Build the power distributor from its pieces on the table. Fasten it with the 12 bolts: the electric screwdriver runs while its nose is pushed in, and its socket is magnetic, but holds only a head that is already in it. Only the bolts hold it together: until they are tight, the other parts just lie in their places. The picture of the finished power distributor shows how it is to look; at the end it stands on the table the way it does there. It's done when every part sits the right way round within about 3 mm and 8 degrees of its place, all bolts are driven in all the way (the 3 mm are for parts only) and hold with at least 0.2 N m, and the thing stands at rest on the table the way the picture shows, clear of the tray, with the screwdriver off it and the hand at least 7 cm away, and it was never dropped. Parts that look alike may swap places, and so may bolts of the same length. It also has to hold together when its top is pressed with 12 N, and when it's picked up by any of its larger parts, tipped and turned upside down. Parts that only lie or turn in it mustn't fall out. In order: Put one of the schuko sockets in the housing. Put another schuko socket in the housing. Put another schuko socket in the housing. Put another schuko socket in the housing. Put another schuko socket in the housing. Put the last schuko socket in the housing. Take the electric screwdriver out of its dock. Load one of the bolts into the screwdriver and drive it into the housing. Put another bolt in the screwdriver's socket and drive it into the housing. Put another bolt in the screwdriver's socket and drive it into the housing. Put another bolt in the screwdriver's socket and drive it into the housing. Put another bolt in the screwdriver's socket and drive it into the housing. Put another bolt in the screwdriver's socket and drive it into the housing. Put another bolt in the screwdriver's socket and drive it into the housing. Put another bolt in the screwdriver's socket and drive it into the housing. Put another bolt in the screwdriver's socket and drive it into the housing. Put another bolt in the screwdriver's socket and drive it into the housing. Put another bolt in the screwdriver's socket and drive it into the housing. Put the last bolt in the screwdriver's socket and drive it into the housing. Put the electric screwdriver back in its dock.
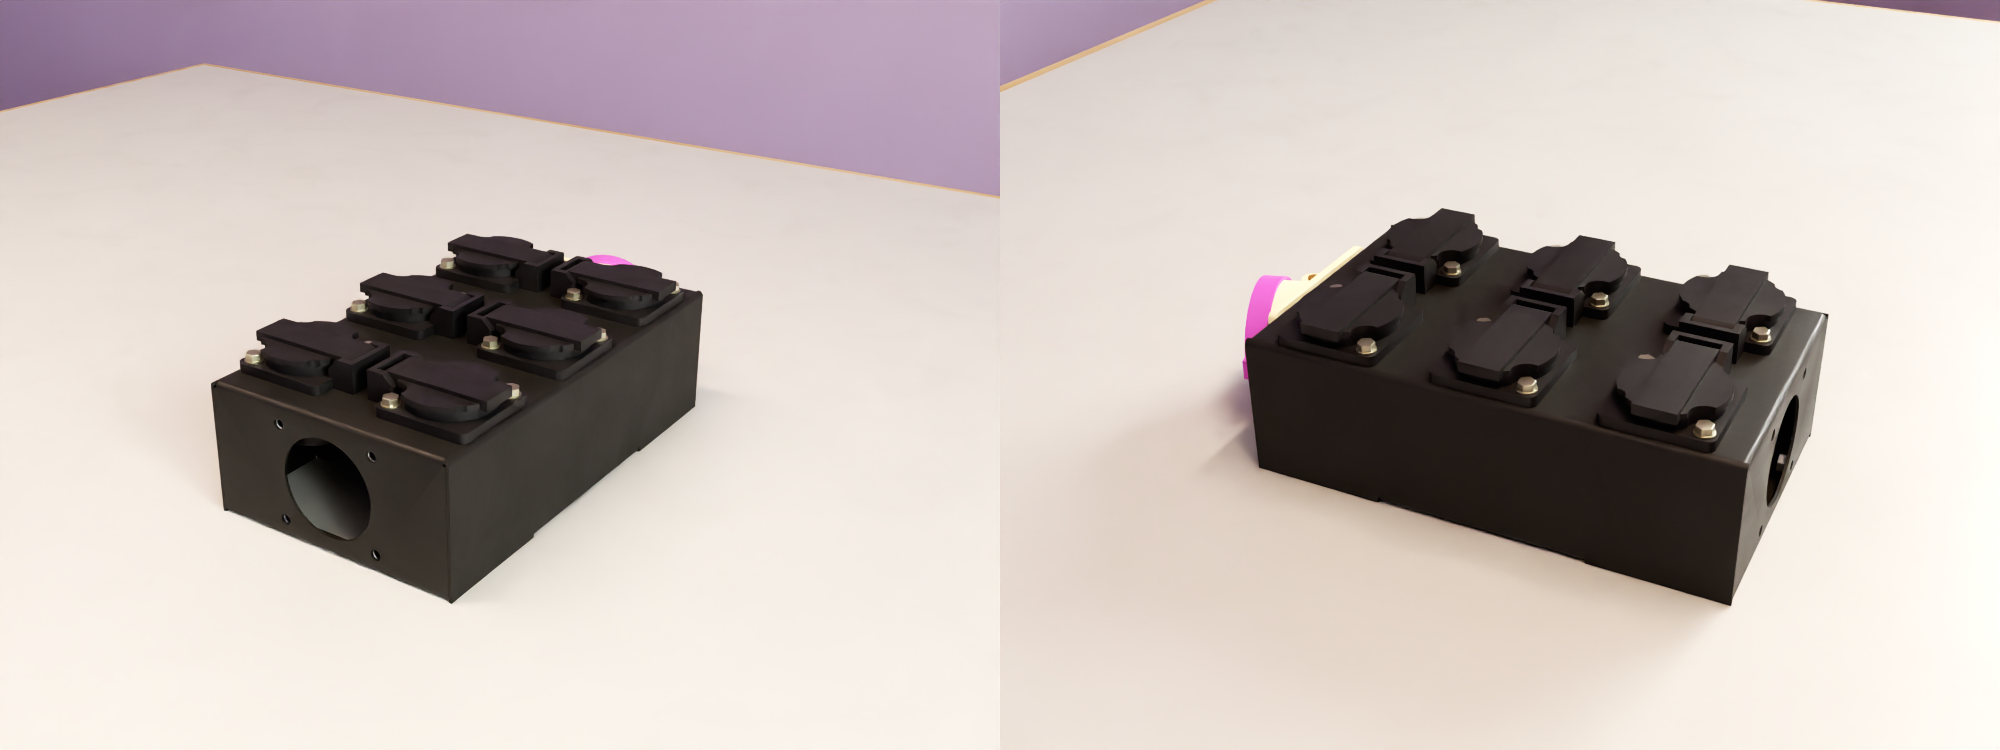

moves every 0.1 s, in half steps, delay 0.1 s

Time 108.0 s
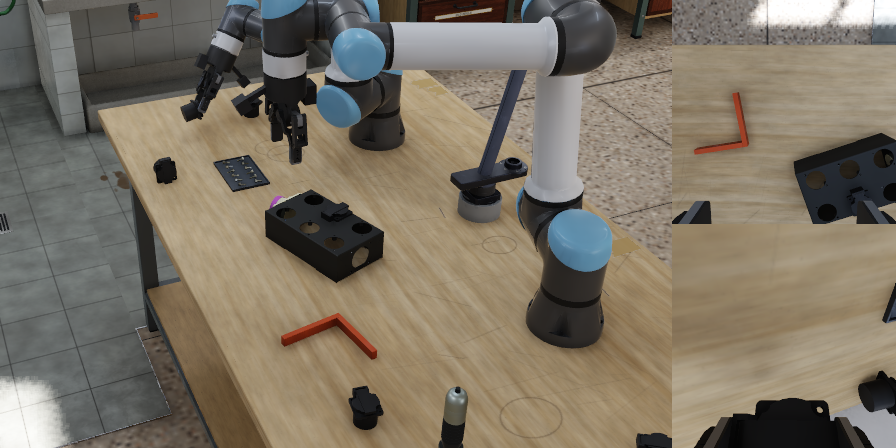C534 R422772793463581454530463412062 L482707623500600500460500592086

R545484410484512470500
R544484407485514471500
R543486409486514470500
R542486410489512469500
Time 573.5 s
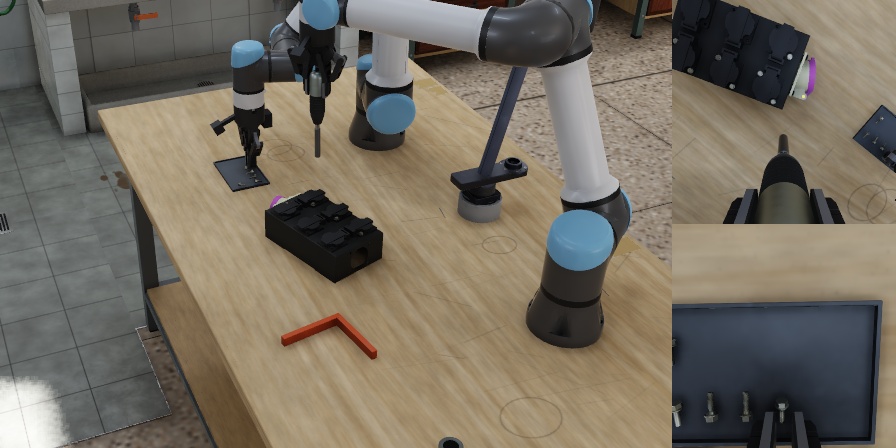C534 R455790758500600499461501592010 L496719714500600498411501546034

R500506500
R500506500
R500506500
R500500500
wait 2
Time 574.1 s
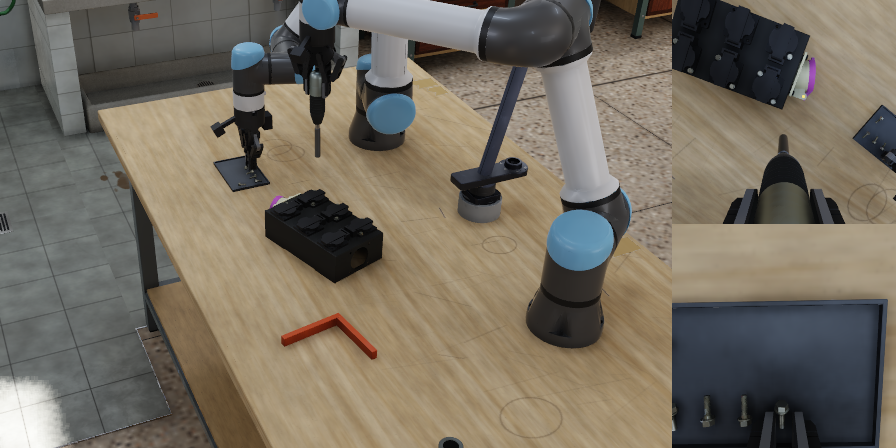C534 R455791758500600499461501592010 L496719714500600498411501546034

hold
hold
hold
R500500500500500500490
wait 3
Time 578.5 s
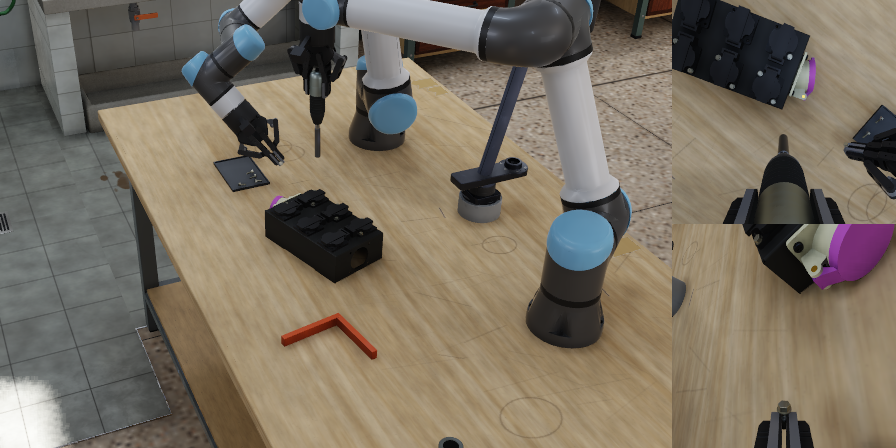C534 R474776736568569475428559465003 L496719714500600498411501546034

R516494482471482490500
R516492482469482489500
R515492484469484489500
R514492483468484491500
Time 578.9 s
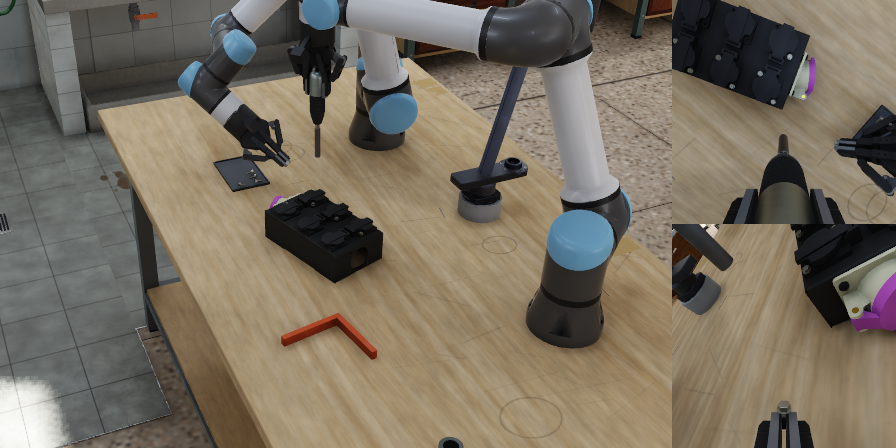C534 R478774732576557470438553442003 L496719714500600498411501546034

R514492483467486493500
R515492481467488493500
R515492481467490493500
R515494481465490491500
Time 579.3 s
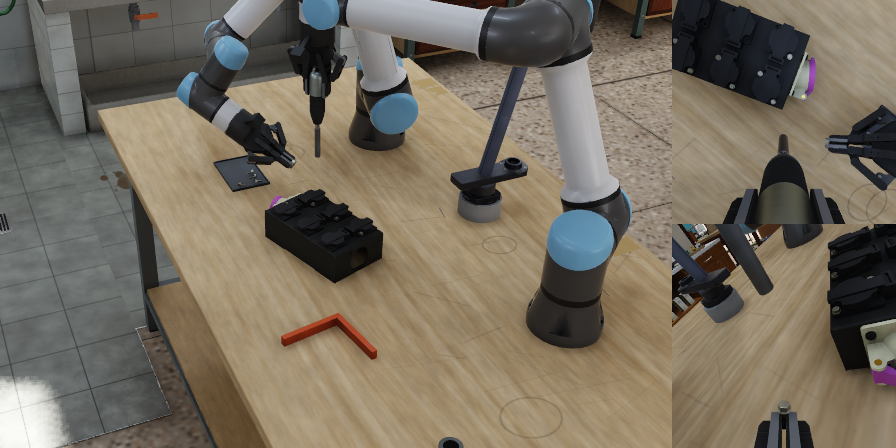C534 R481772728582545465447539425003 L496719714500600498411501546034

R518494480464490493500
R519492479466494494500
R519490479466496494500
R521490478463496495500
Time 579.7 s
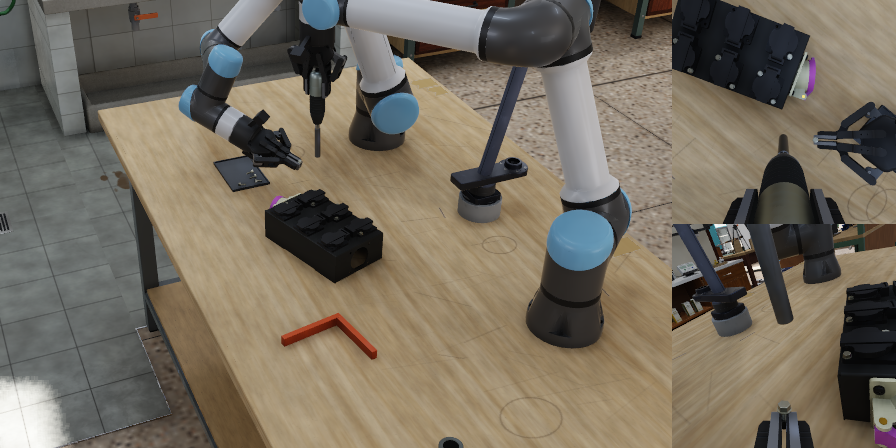C534 R485771723586532460453519414003 L496719714500600498411501546034

R525488476464496496500
R532484473472498496500
R535482475481500497500
R531486482488502500500
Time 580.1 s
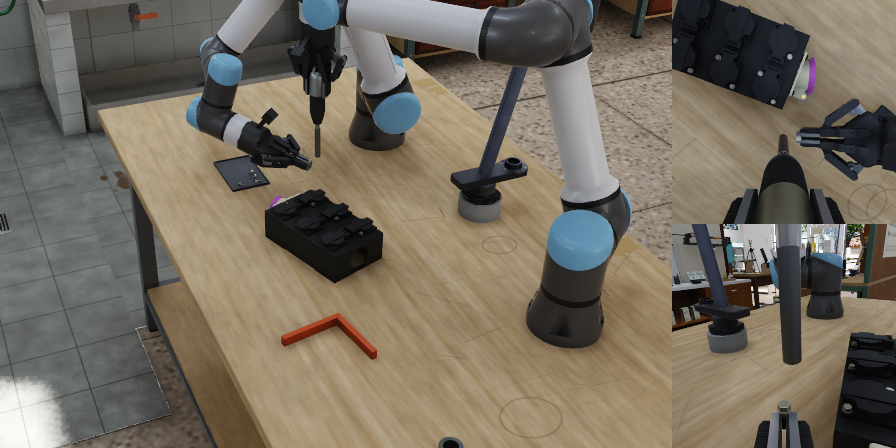C534 R492767718588521456455501411003 L496719714500600498411501546034

R522490488
R510494495500500500500
hold
hold
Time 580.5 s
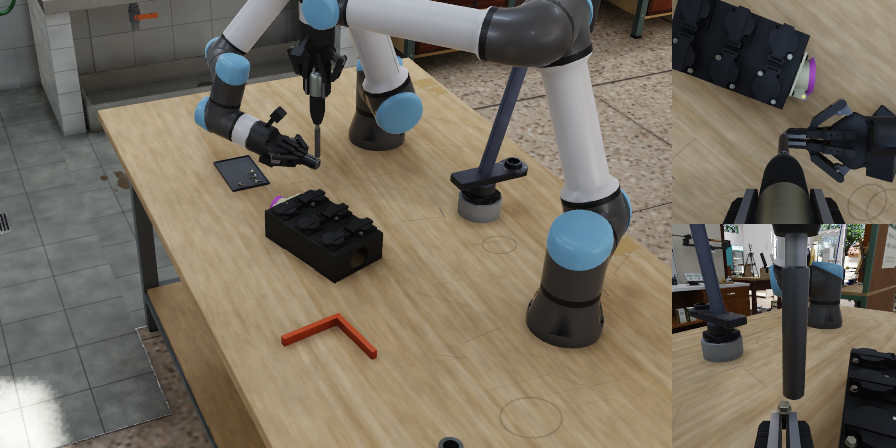C534 R495766716587520456455500411003 L496719714500600498411501546034

hold
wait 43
L502500504500504500500
L503502509500510500500
R500498500 L502502508500514500500
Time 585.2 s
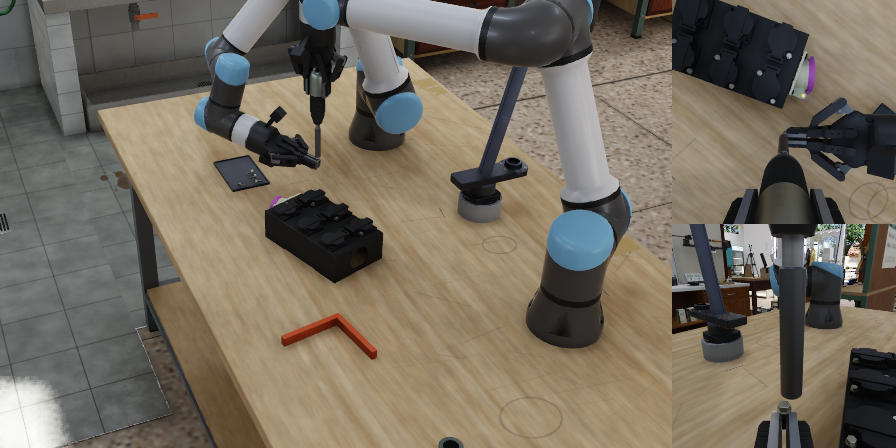C534 R495766716587520456455500411003 L496720715500600498413501549034

L499502504500514500500
L499504502500510500500
L500504500
L501504498
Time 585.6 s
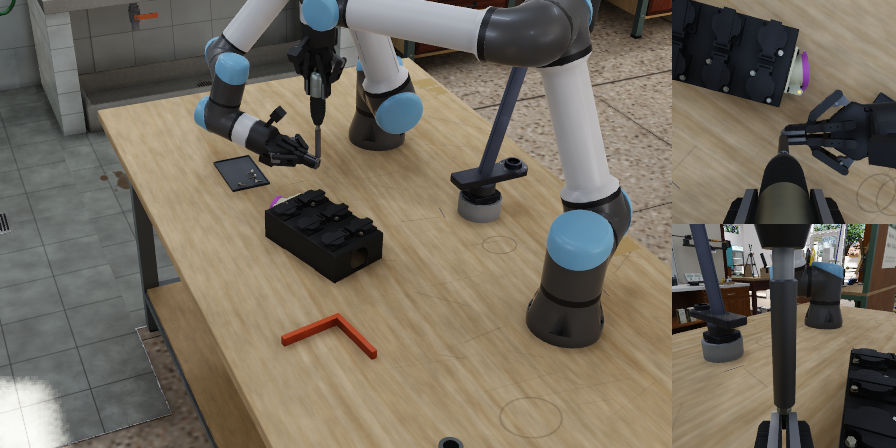C534 R495766716587520456455500411003 L496721716500600498417501555034

L500504500
L500502500
L500502500
L500500500500496500500
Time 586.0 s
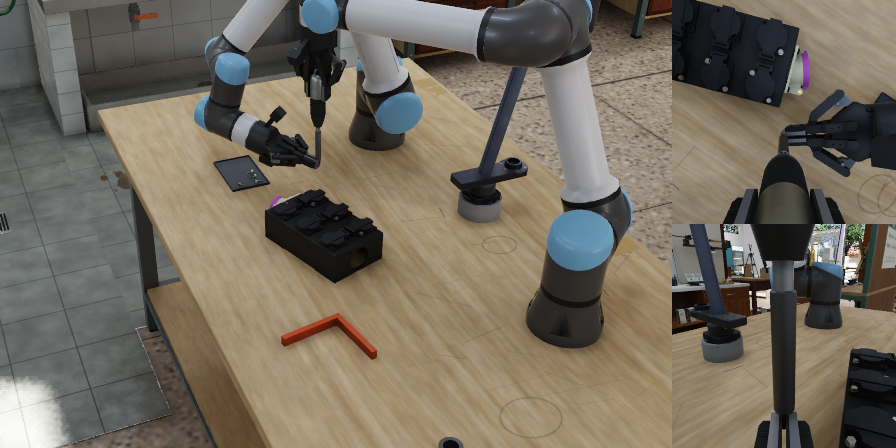C534 R495766716587520456455500411003 L496722716500600498417501555034

L500500500500490500500
L500500500500500500500
L500500500500516500500
L500500500500516500500
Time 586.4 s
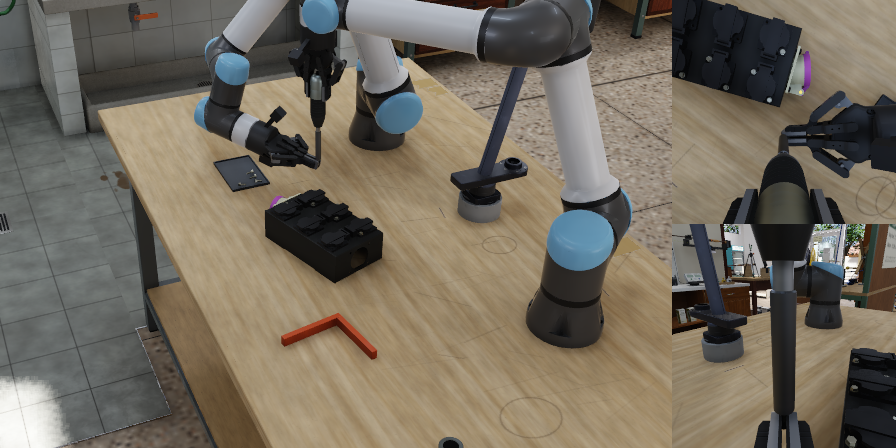C534 R495766716587520456455500411003 L496722716501600498418502557034

L500498500500508500500
hold
L500500500
hold
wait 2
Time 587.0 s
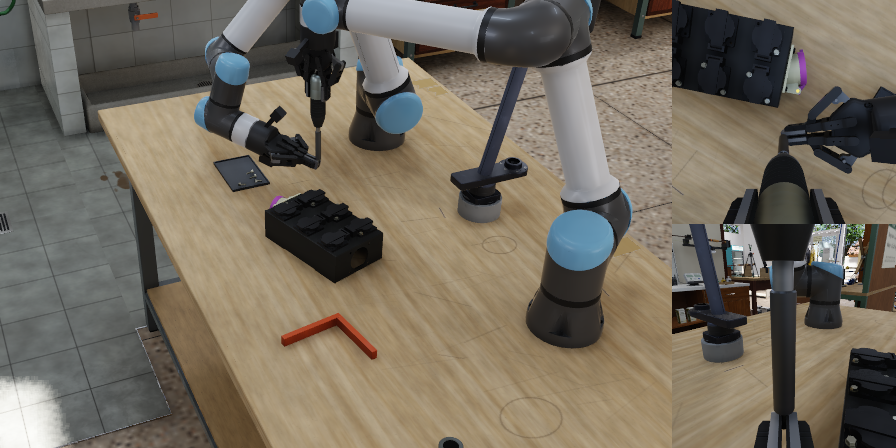C534 R495766716587520456455500411003 L496722716500600498420501560034

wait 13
R500500500500500500514
R500500500500500500504
hold
hold
hold
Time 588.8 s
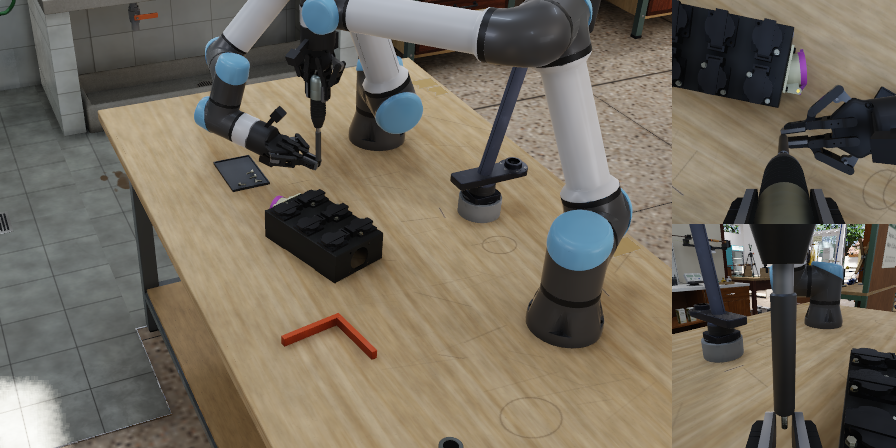C534 R495766716587520456455500411010 L496722716501600498420502560034

hold
hold
hold
hold
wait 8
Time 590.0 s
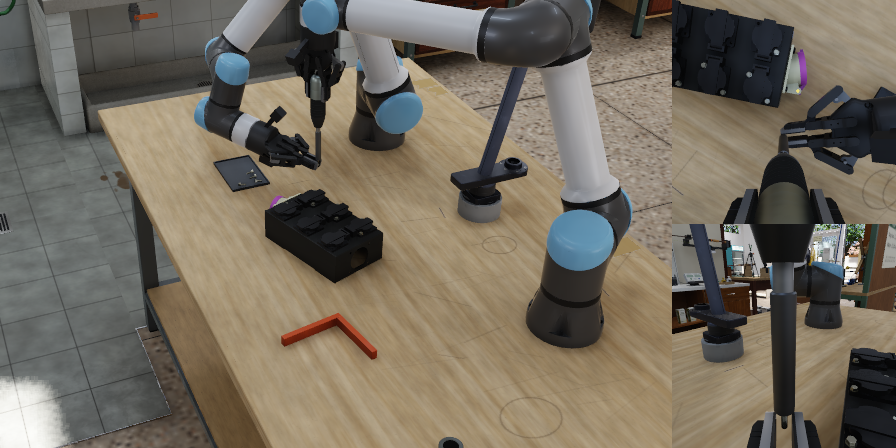C534 R495766716587520456455500411010 L496722716500600498420502560034

hold
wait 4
R491504506 L500492500
R478508512 L500486500
R465510520498496506500 L493486478
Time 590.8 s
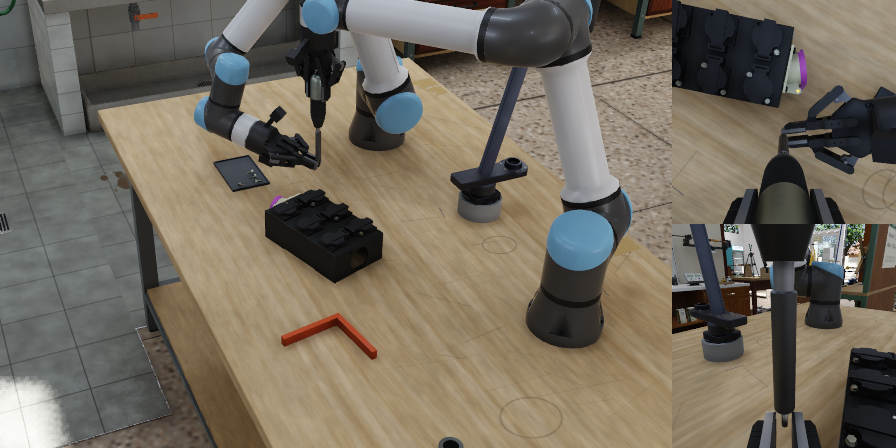C534 R493766717587520456455500411010 L496721716500600498420501560034

R458512528493492517500 L481490449
R461514527492488526500 L471496428
R467512524494484532500 L466502420
R471510522493482533500 L464506417
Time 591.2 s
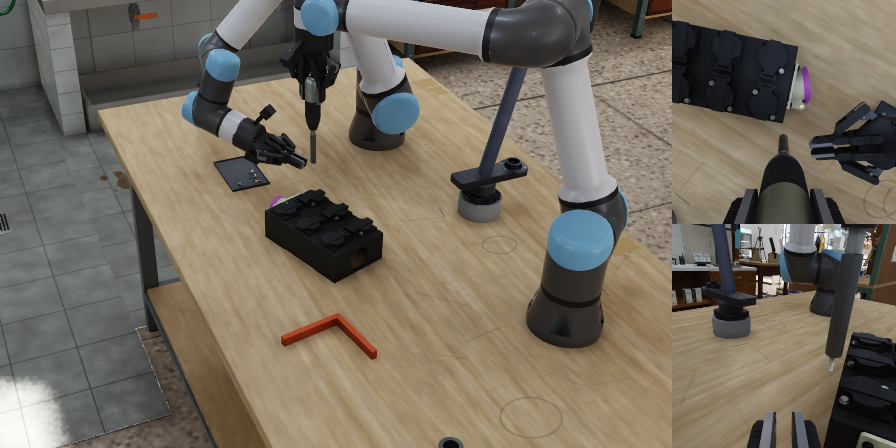C534 R485769723587531460461490408010 L492720704500600499420501560034

R474510521493482533500 L464506417
R474508521494482534500 L463506414
R473508523496484536500 L464508417
R472508525496484536500 L467512423
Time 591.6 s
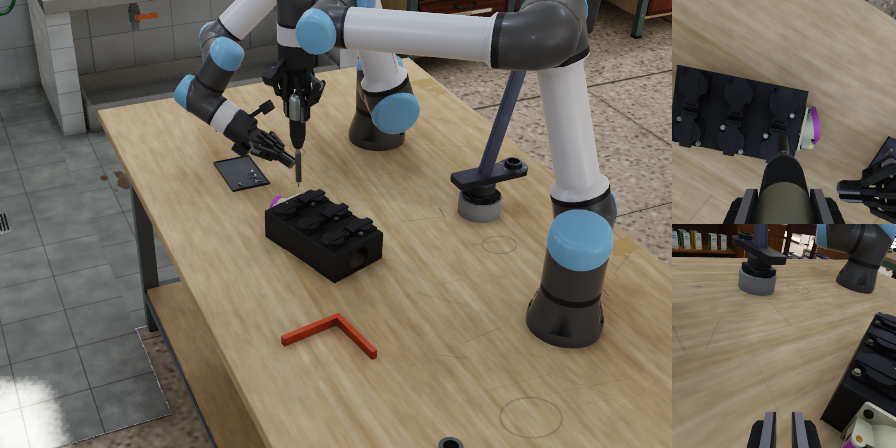C534 R479771728581550469478477405010 L484722685501600498420501560034

R472510525497482534500 L471516435
R473510523499482535500 L481518459
R475508524498482537500 L492518483
R475508524499482535500 L498510499
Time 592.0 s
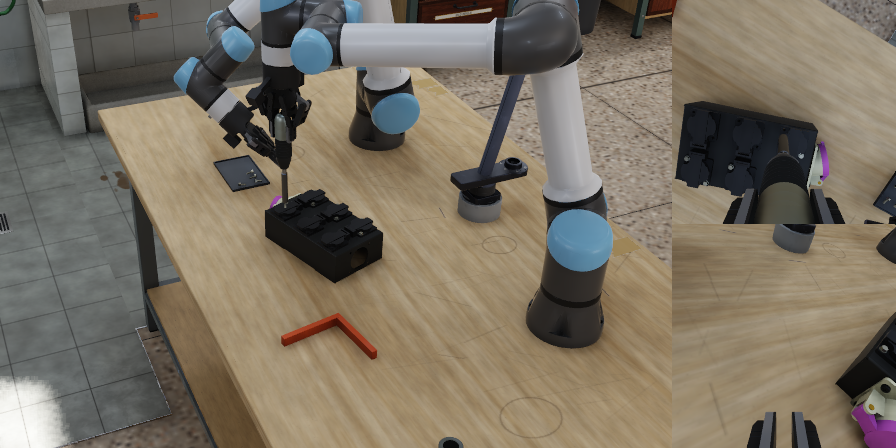C534 R473773733569569477497471404010 L478726674501600498420502560034

R473510523500484536500
R473510523502484537500
R472510525502484537500
R472510525503484535500
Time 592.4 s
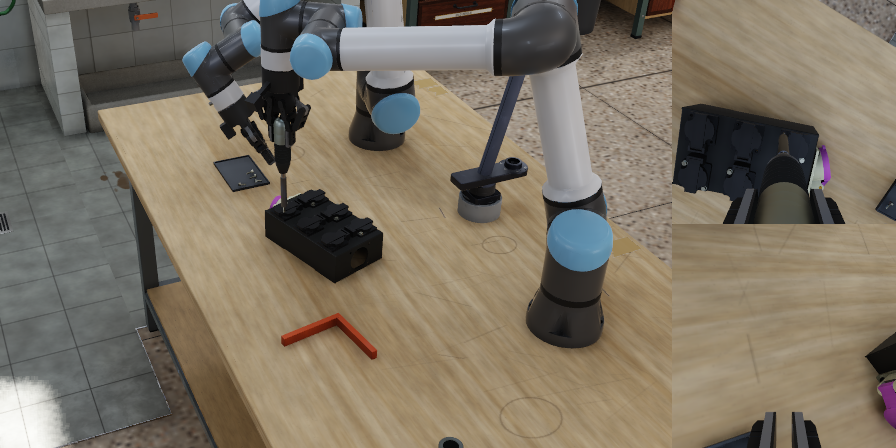C534 R467775738551585485516473405010 L478727674500600498420501560034

R472510525505484537500
R470510524505486537500
R470510524505486537500
R471512522508486536500
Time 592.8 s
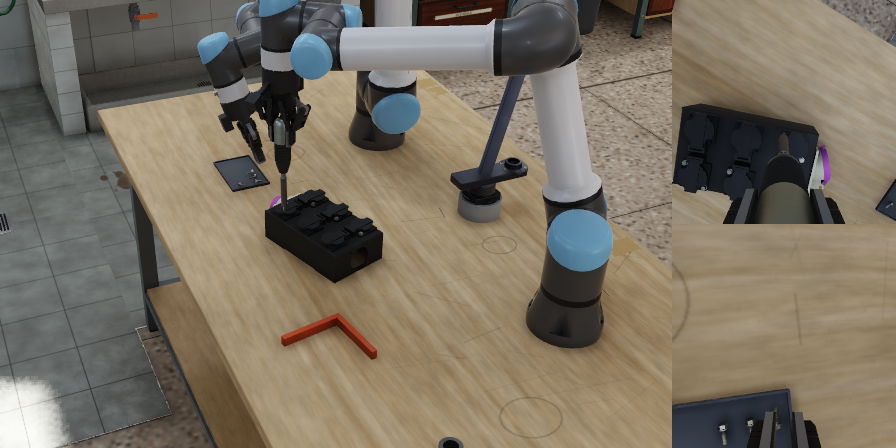C534 R460778744528596491533482407010 L478727674500600498420502560034

R471514522508488536500
R474526521507490533500
R479536517507492526500
R489536510503494517500
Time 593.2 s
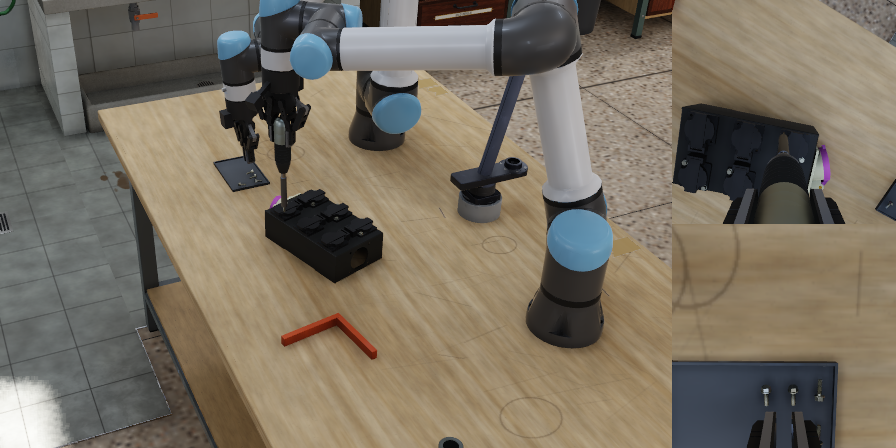C534 R454782749505600498544496410010 L478727674500600498420501560034

R498530503502498508500
R502518501
R500506500
hold
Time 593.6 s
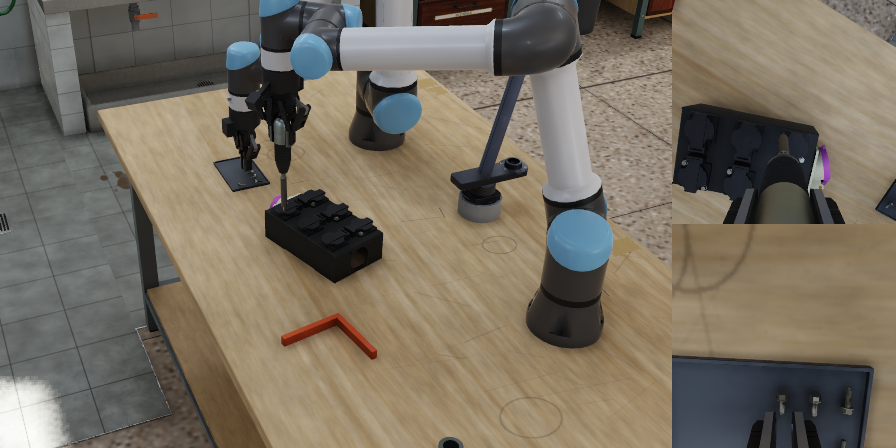C534 R453787749499600499546500411010 L478727674500600498420501560034

hold
hold
hold
hold
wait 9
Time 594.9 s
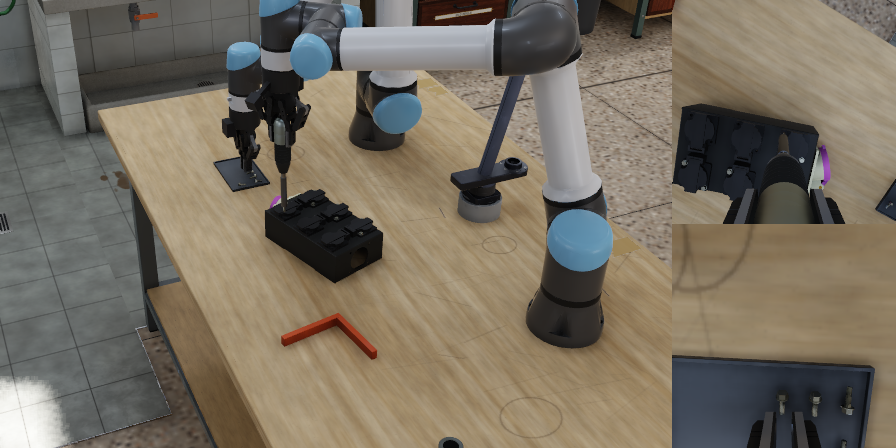C534 R453787749499600499546500411010 L478727674500600498420502560034

hold
hold
hold
hold
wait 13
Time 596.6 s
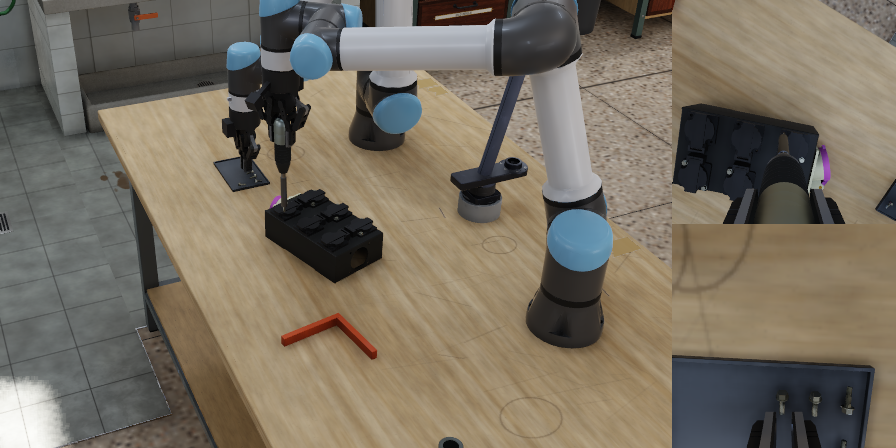C534 R453787749499600499546500411010 L478727674500600498420502560034

hold
hold
hold
hold
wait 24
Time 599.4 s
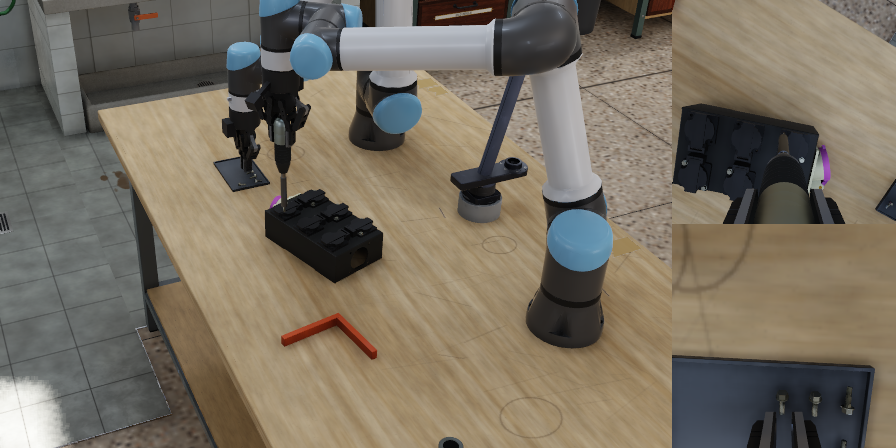C534 R453787749499600499546500411010 L478727674500600498420502560034

L500500500
L500506500
L499510502
L501510503
L500508500
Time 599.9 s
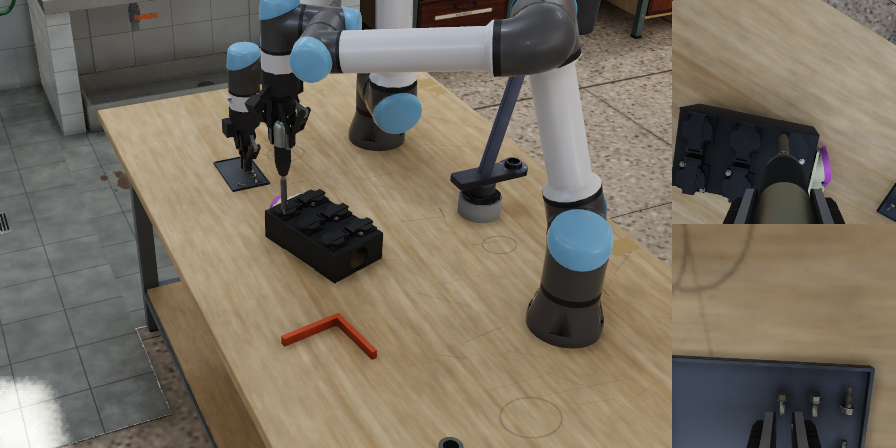C534 R453787749499600499546500411010 L478729674501600498420502560034

L500508500
L500508500
L500508500
L500506500
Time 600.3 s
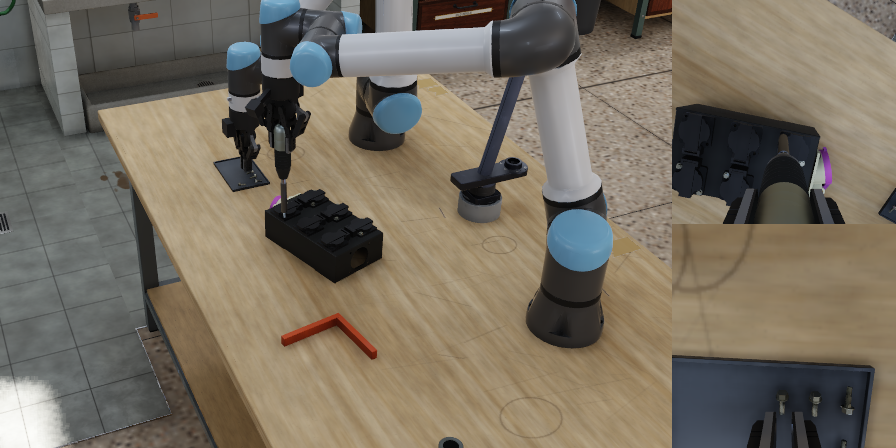C534 R453787749499600499546500411010 L478731674500600498420502560034

L500504500
hold
L500500500
hold
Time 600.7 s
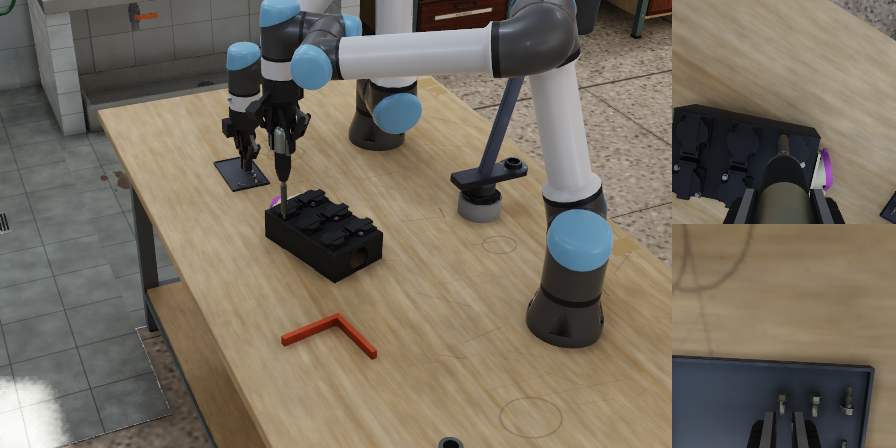C534 R453787749499600499546500411010 L478732674500600498420501560034

hold
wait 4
L500504500
L500510500
L500512500
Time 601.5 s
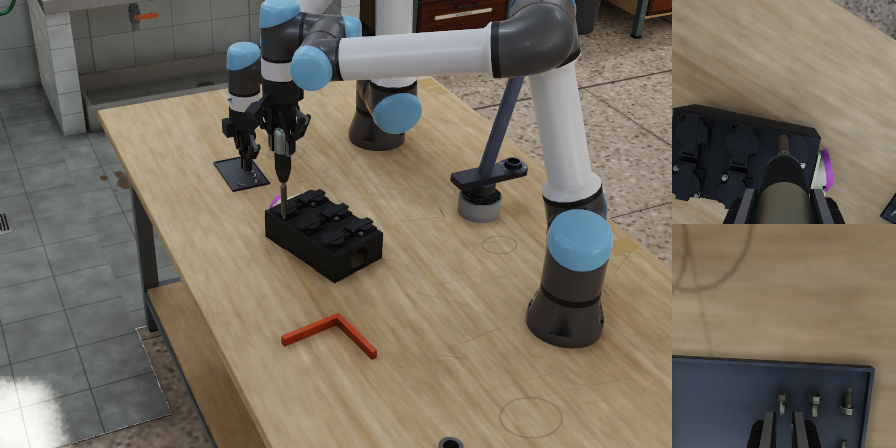C534 R453787749499600499546500411010 L478733674500600498420501560034

L501512498
L501514498
hold
hold
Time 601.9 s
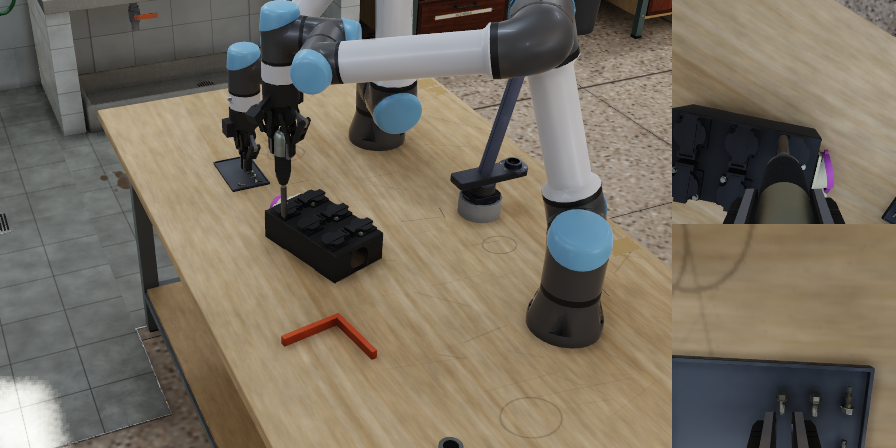C534 R453787749499600499546500411010 L478734674501600498420501560034

L502510501
L502512501
hold
L501512498
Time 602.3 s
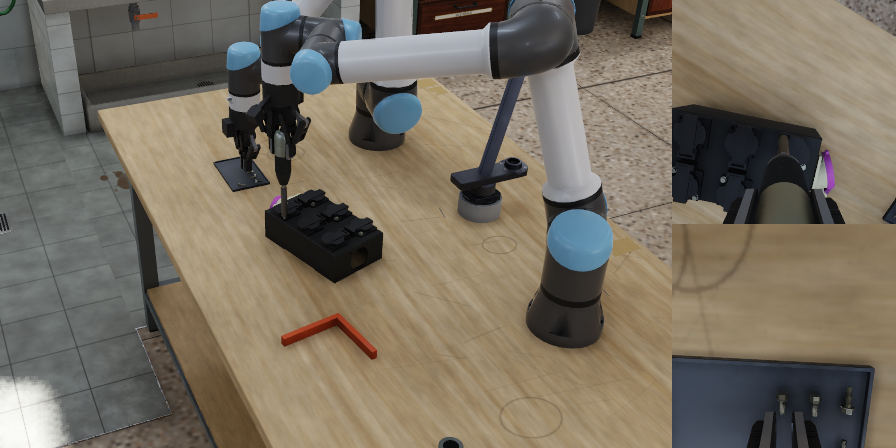C534 R453787749499600499546500411010 L478734674501600498420502560034

hold
L500512500
L500512500
hold
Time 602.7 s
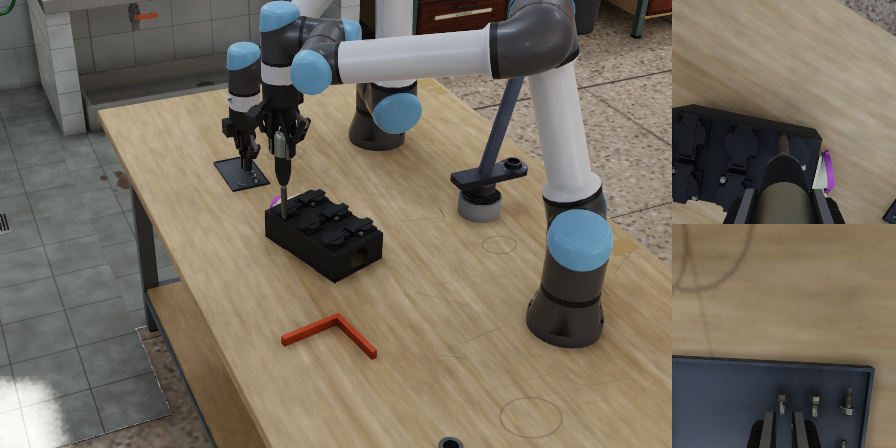C534 R453787749499600499546500411010 L478735674501600498420502560034

hold
L500512500
hold
hold
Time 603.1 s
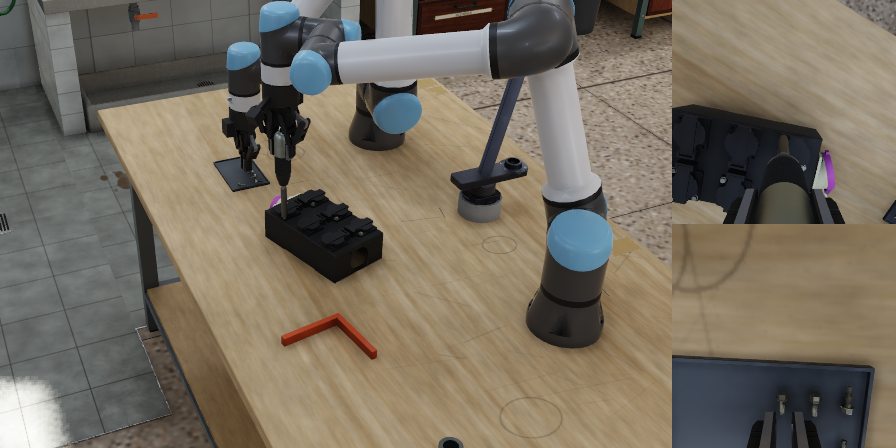C534 R453787749499600499546500411010 L478735674501600498420502560034

L503512499
hold
L500512500
L500512500
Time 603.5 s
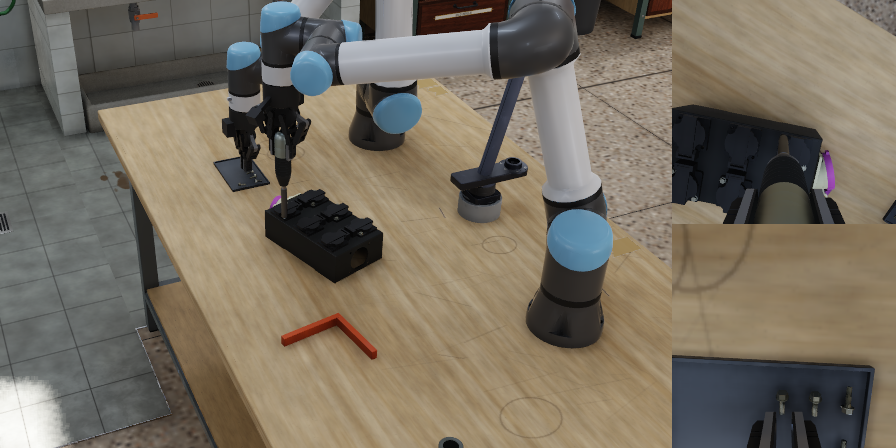C534 R453787749499600499546500411010 L478735674501600498420502560034

hold
hold
L500512500
hold
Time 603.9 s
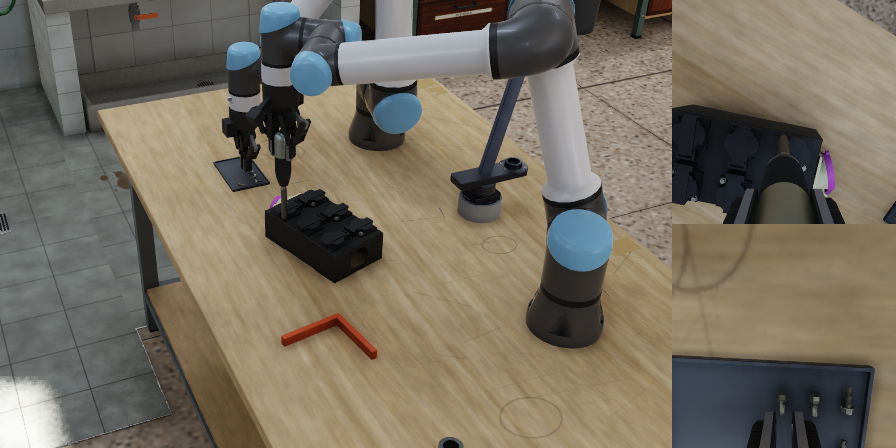C534 R453787749499600499546500411010 L478735674501600498420502560034

L500512500
hold
hold
L500512500
